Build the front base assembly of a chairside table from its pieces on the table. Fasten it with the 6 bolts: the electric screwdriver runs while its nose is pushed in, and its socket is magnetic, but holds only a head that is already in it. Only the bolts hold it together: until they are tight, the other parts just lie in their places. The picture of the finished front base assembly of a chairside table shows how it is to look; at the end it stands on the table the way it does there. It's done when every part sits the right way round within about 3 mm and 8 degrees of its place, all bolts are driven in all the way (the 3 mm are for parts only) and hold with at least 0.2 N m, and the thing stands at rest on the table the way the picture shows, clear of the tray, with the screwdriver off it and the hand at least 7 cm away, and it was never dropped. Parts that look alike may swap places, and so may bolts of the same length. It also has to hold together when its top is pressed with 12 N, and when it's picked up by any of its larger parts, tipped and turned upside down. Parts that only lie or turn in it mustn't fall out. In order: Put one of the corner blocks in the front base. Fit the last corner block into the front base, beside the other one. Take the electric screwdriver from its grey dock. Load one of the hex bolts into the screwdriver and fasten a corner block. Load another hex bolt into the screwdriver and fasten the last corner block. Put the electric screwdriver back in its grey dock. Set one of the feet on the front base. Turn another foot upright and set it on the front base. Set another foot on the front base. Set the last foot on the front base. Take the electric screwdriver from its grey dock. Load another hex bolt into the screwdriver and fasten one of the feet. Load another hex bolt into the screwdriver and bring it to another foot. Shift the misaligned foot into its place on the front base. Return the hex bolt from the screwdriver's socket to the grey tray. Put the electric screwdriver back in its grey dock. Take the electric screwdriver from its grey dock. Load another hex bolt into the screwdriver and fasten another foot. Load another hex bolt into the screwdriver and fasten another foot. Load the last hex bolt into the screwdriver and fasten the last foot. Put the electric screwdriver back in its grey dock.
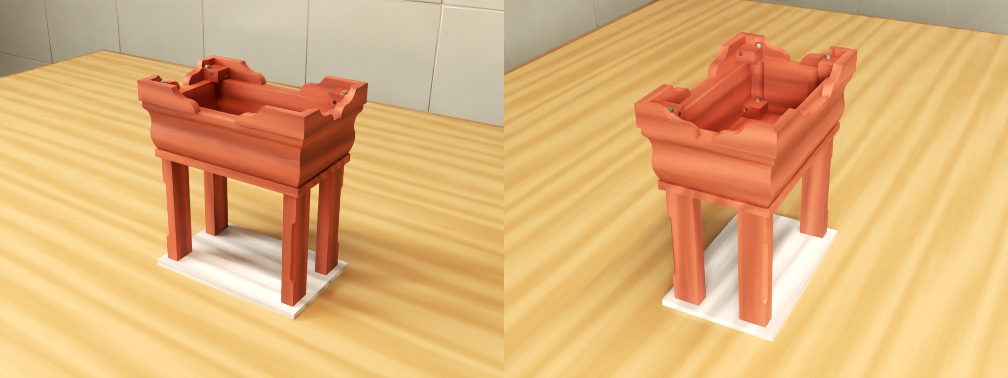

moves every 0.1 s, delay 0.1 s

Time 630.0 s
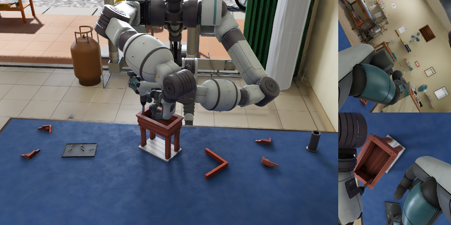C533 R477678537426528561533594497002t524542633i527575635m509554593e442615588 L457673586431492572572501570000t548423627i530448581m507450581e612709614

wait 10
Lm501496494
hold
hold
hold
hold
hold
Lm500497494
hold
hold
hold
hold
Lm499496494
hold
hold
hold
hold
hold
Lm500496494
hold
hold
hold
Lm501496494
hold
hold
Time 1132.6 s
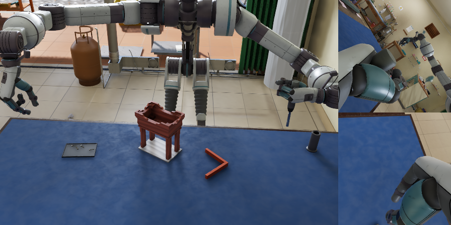C533 R363679534542588520440544433008t522538653i523579655m509555593e361631656 L614683583430501571571498570000t547420626i530448580m508450580e678698674

hold
Lt497484486m500494493 B500498500
hold
Li501497484 B500499500
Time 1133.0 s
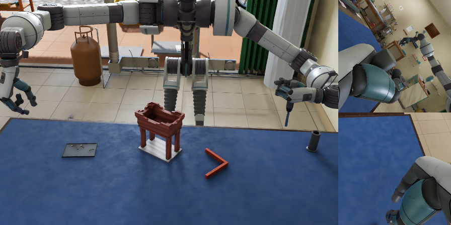C533 R363679534542588520440544433008t522538653i523579655m509555593e360631656 L613683583430501571571498570000t548420625i530448580m508450580e677698674

B500498500
Lt496485487 B500496500
B500495500
Lm499494494 B500493500
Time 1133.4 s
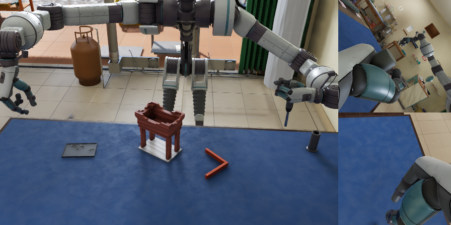C533 R361679534542588520440544433008t522538653i523579655m509555593e358631656 L612683583430501571571498570000t548420625i530448580m508450580e676698674

Lt496485488 B500492500
B500491500
B500491500
Lm500494493 B500490500
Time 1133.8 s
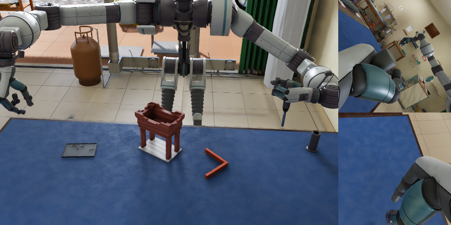C533 R358679535542588520440544433008t522538653i523579655m509555593e355631656 L608683584430501571571498570000t548420625i530448580m507450581e672698675

B500490500
Lt496485489 B500489500
B500489500
Lm500494493 B500489500
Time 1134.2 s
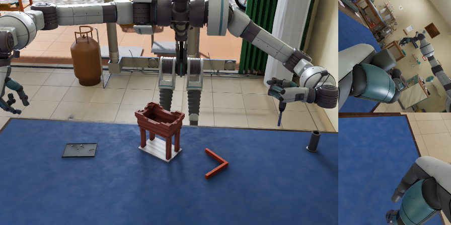C533 R354679535542588520440544433008t522538653i523579655m509555593e351631657 L604683584430501571571498570000t548420626i530448580m507450580e668698675

Li501497485 B500489499
B500489499
B500490500
Lt497485488 B500491500
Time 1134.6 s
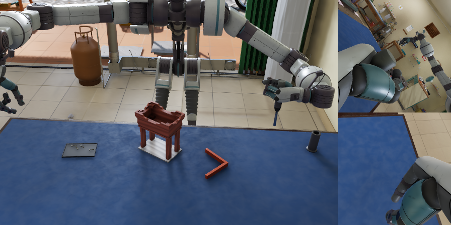C533 R349679536542588520440544433008t522538653i523579655m509555593e346631657 L599683584430501571571498570000t548420626i530448580m507450580e664698675

B500492500
Lm501494493 B500493500
B500494500
B500495500
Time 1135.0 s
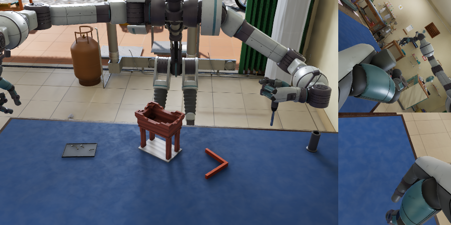C533 R346679536542588520440544433008t522538653i523579655m509555593e343631658 L596683585430501571571498570000t548420626i530448580m508450581e661698676

Lm500494493 B500496500
hold
Li500496485 B500499500
B500497500
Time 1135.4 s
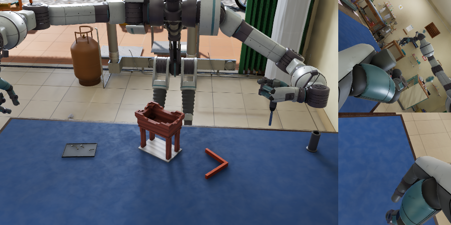C533 R345679536542588520440544433008t522538653i523579655m509555593e342631658 L595683585430501571571498570000t548420626i530448580m508450581e660698676

B500494500
Lt496485487 B500493500
Lm500494493 B500493500
hold
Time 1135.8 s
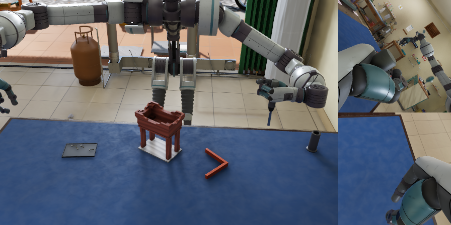C533 R342679536542588520440544433008t522538653i523579655m509555593e340631658 L593683585430501571571498570000t548420625i530448580m508450580e657698676

hold
L502501500500500500500t496486488
hold
Lt496486489
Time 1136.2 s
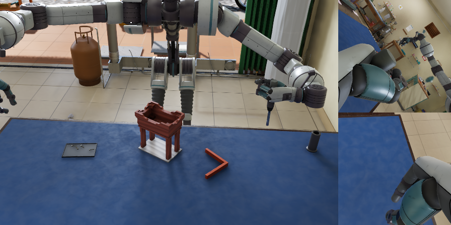C533 R342679536542588520440544433008t522538653i523579655m509555593e339631658 L593683585430500571571498570000t547420625i530448580m508450580e657699676

hold
Li501496485
hold
hold
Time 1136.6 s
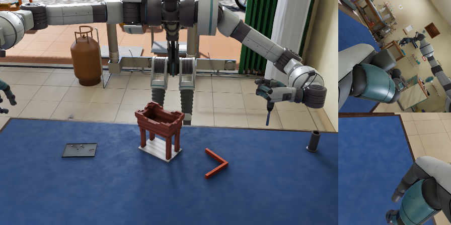C533 R342679536542588520440544433008t522538653i523579655m509555593e339631658 L593683585430500571571498570000t547420625i530448580m508450580e657699676

L500499500
hold
Lt497486490m499494493
L500500500500500500500
L500500500
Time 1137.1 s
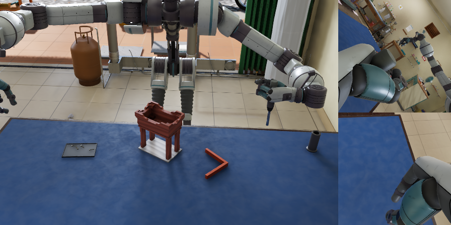C533 R342679536542588520440544433008t522538653i523579655m509555593e339631658 L593683585430500571571498570000t548420626i530448580m507450580e657699676

hold
Lm500495493
Lt496486489
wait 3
Li501496486m501495493
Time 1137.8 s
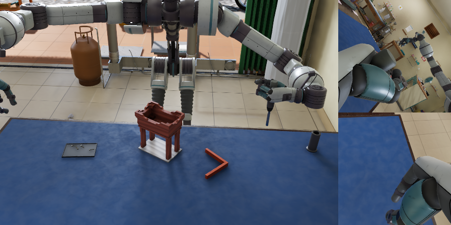C533 R342679536542588520440544433008t522538653i523579655m509555593e339631658 L593683585430500571571498570000t548420626i530448580m507450580e657699676

B500502500
Lt496486488 B500504500
B500504500
B500504500
B500503500
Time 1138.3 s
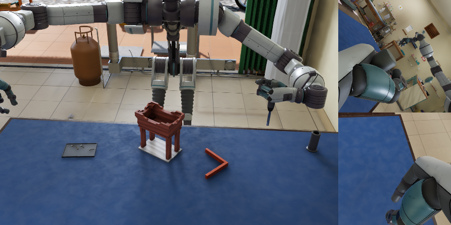C533 R344679536542588520440544433008t522538653i523579655m509555593e341631658 L594683585430500571571498570000t548420625i530448580m508450580e658699676

B500503500
B500503500
Lt496487489m500494493 B500503500
B500504500
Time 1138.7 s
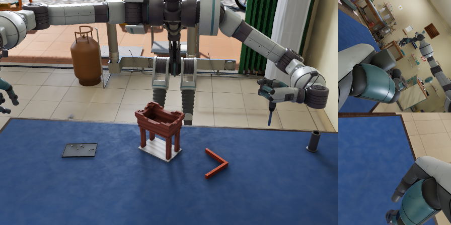C533 R345679536542588520440544433008t522538653i523579655m509555593e342631658 L595683585430500571571498570000t548420625i530448580m508450580e659699676

Lt497487490 B500504500
B500503500
B500503500
B500503500
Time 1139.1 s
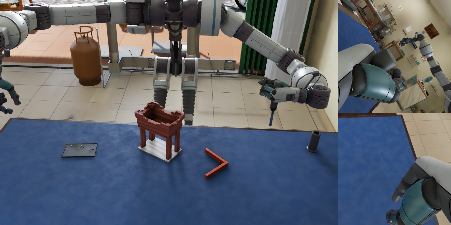C533 R346679536542588520440544433008t522538653i523579655m509555593e343631657 L597683585430500571571498570000t548420625i530448580m508450580e661699676

Lt496487490 B500503500
Lm499495493 B500503500
B500504500
Li502496486 B500504500
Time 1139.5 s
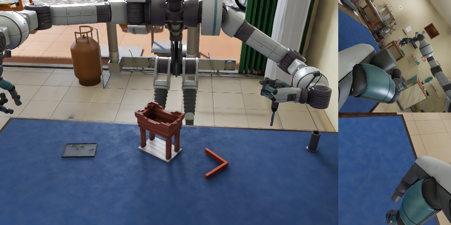C533 R347679536542588520440544433008t522538653i523579655m509555593e345631657 L598683584430500571571498570000t548420625i530448580m507450580e662699675

B500504500
B500504500
Li501496486m500494493 B500505500
Lt496487491 B500505500
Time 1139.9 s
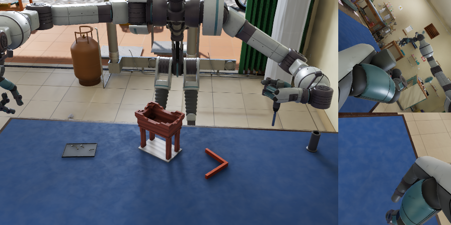C533 R349679536542588520440544433008t522538653i523579655m509555593e347631657 L600683584430500571571498570000t548420625i530448580m507450580e664699675

B500505500
B500506500
Lt496487490 B500506501
Lm500494494 B500506501
